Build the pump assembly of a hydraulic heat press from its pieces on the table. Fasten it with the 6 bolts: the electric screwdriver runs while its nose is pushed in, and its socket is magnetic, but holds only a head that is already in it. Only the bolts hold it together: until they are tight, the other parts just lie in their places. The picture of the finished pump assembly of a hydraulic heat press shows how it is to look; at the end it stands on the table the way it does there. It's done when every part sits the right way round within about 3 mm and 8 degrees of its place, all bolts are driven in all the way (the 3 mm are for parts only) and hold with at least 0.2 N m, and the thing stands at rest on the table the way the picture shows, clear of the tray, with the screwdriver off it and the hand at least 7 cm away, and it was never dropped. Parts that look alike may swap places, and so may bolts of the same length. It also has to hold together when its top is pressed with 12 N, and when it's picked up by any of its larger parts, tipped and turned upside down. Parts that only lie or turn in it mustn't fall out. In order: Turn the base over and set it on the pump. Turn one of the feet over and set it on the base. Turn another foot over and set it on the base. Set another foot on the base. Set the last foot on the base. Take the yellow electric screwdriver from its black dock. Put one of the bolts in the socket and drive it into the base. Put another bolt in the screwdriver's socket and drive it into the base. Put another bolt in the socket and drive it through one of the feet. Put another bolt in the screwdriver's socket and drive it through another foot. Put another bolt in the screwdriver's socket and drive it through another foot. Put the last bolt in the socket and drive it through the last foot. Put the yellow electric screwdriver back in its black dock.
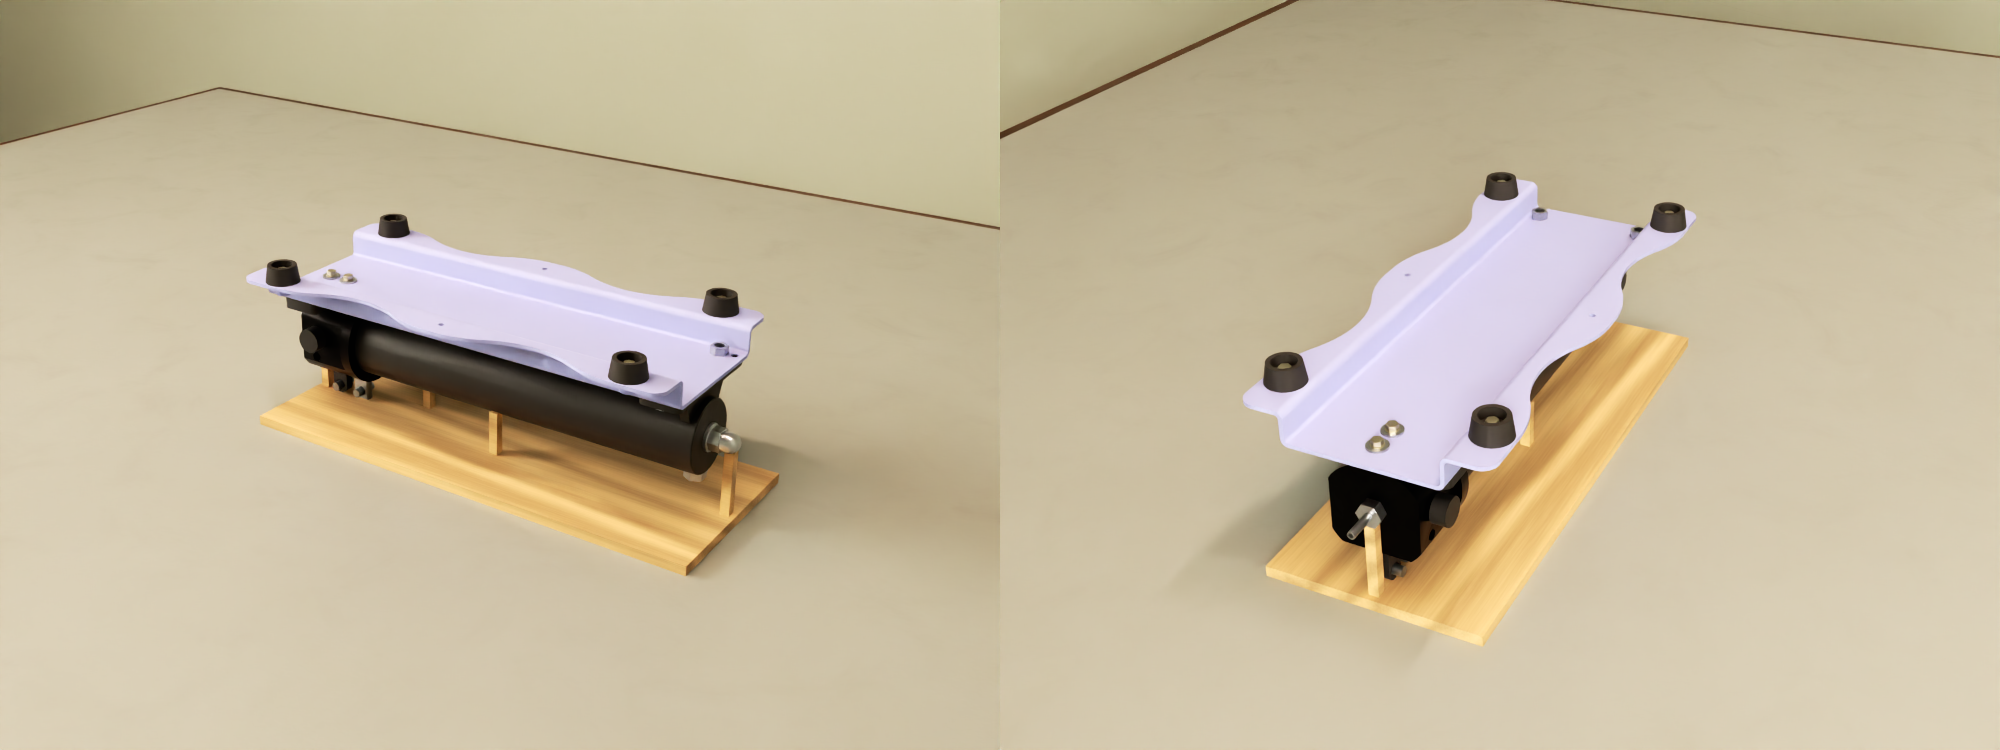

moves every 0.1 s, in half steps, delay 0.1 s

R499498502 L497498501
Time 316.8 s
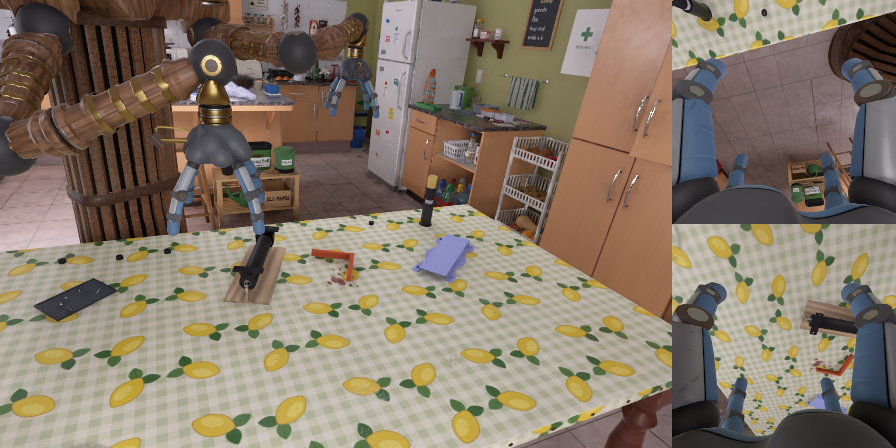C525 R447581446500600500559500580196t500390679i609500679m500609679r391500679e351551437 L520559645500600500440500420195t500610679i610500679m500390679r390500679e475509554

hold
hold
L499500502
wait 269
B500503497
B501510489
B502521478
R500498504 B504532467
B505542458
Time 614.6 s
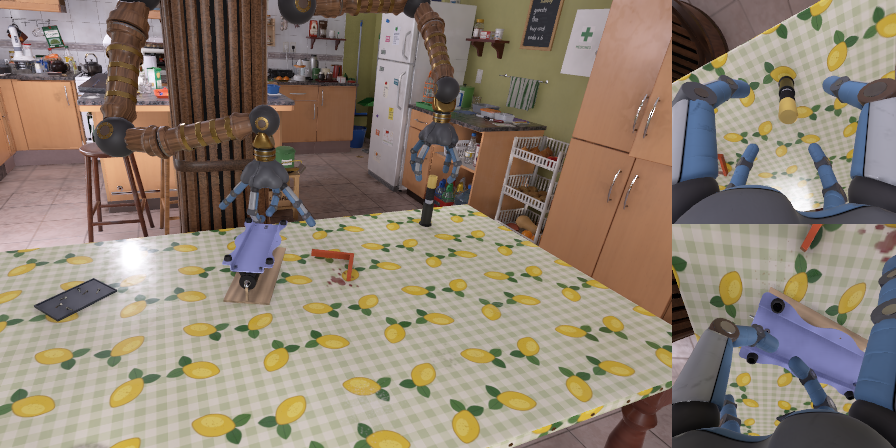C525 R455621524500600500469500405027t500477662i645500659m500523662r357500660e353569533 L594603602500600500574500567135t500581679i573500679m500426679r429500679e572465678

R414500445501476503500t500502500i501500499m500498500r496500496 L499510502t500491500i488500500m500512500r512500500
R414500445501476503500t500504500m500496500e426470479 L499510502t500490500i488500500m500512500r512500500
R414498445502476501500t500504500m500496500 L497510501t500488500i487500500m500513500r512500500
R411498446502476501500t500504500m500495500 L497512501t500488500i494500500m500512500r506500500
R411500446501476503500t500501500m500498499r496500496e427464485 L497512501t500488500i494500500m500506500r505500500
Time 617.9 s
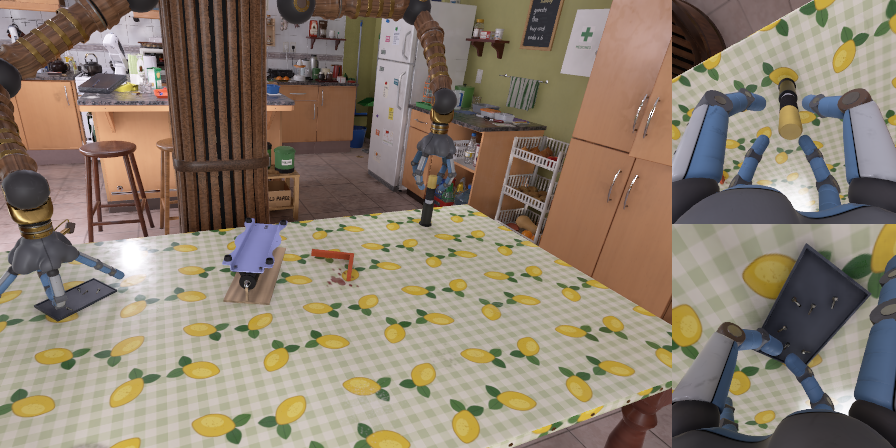C525 R345649453500600500571500429013t500484663i646500658m500516663r354500658e287534528 L594611601500600500574500567076t500548679i548500679m500453679r453500679e573471676

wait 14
R499502502 Lt500495500i495500500m500506500r505500500
R500506500 Lt500489500i489500500m500511500r511500500
R500508500 Lt500489500i488500500m500512500r512500500
R500508500 Lt500488500i488500500m500513500r512500500
R499508502500498500500 Lt500488500i488500500m500513500r512500500
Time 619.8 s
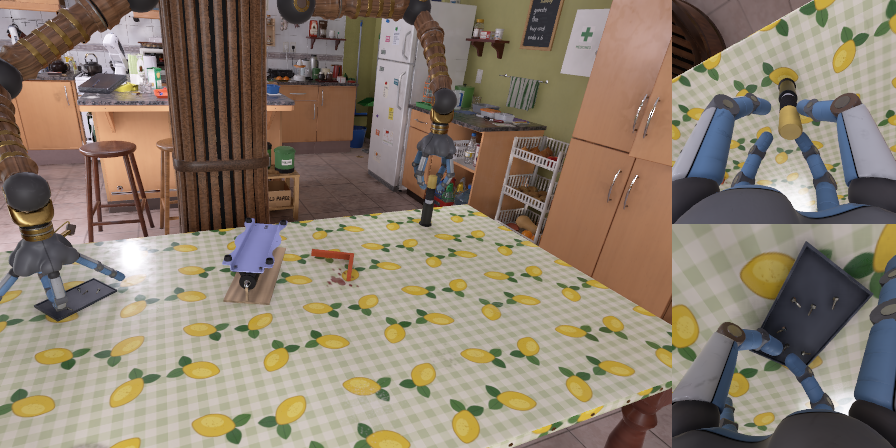C525 R345651453500600500571500429013t500484663i646500658m500516663r354500658e288535528 L594611601500600500574500567054t500537679i537500679m500463679r463500679e573471676

R499508502 Lt500488500i488500500m500513500r512500500
R501508503 Lt500504500i488500500m500512500r513500500
R501508503 Li494500499m500507499r506500499
R500506500 Li499500499m500505499r506500499
Lt500483495i484500491m500516491r516500491
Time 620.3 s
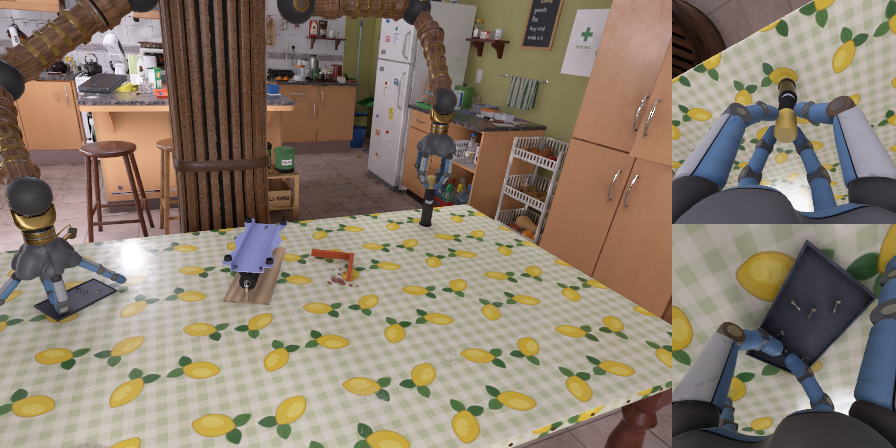C525 R346653453500600500571500430012t500484662i646500658m500516662r354500658e289536528 L594611602500600500574500567035t500534679i524500679m500480679r477500679e573471676

Lt500470487i468500479m500530479r531500479
R497500501t500499501 Lt500466481i457500468m500539469r541499468
Rm500501502 Lm499539469
Rt500499502 Lt500470481
Rm500502502
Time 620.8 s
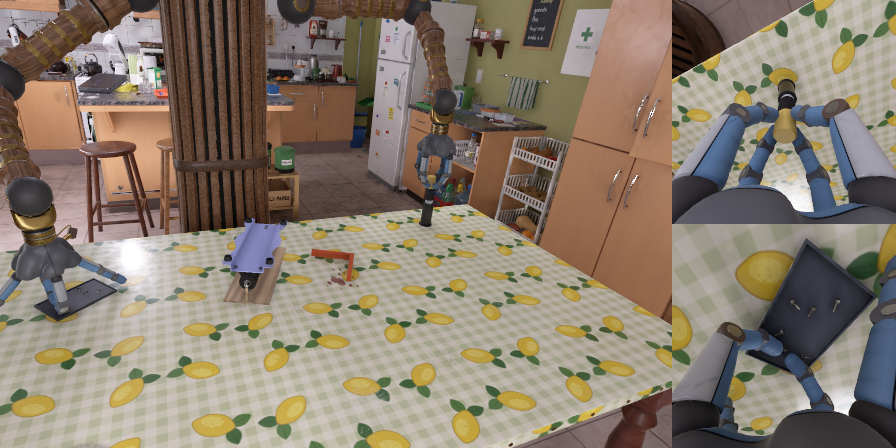C525 R346653453500600500571500430012t500484662i646500658m500515662r354500658e289536528 L594612602500600500574499567024t500527678i522499678m500483677r480500678e573471676

Li459502470m500538469
L496494500
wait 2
Rt500498501m499502501
hold
L496490500
Rm500502501 L496482500
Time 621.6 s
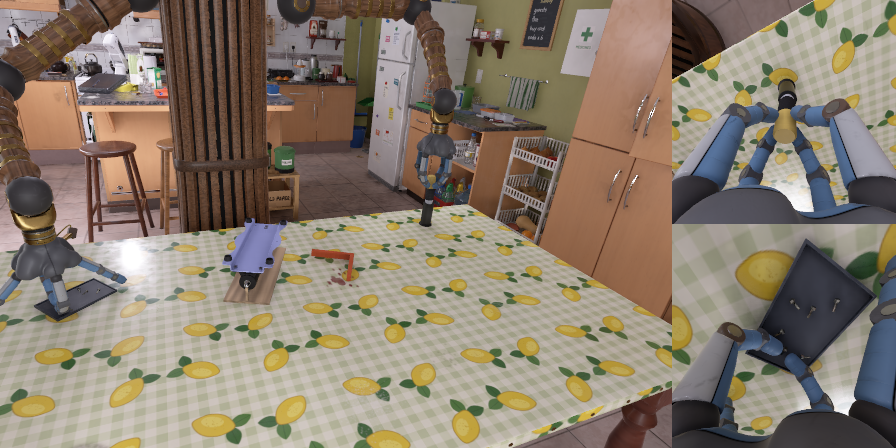C525 R346653453500600500571500430013t500484663i646500658m500516663r354500658e289536528 L594611602500600500574499567024t500527678i522499678m500483677r480500678e573471676

L497474501
L496468503
L496458503m500538470r539500470
L496446500
L496430500e494450504
